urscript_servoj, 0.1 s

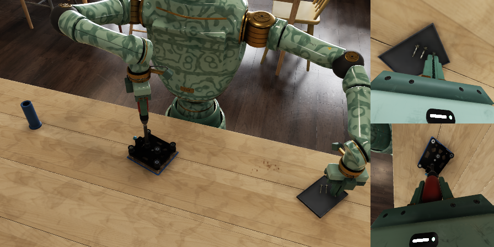R joints 118 22 -95 101 -109 106 -76, 473 -53 224, 0 0 -100, 86 50 0, 34. L joints 94 77 -106 71 -106 79 163, 449 604 16, 0 1 -100, -23 97 1, 3. Torso joints 238. Base. Camera 1168 294 917, -68 -20 -71, -30 95 2
servoj([2.0613, 0.3808, -1.6601, 1.7616, -1.9058, 1.8567, -1.3227]) # right
rq_move(175) # right
servoj([1.6447, 1.3524, -1.8492, 1.2456, -1.8563, 1.3769, 2.8518]) # left
rq_move(249) # left
set_torso([0.238])
set_base([0.000, 0.000, 0.0000])

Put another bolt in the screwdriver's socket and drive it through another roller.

servoj([2.0606, 0.3804, -1.6607, 1.7606, -1.9050, 1.8569, -1.3237]) # right
rq_move(255) # right
servoj([1.6430, 1.3501, -1.8491, 1.2418, -1.8543, 1.3754, 2.8509]) # left
rq_move(255) # left
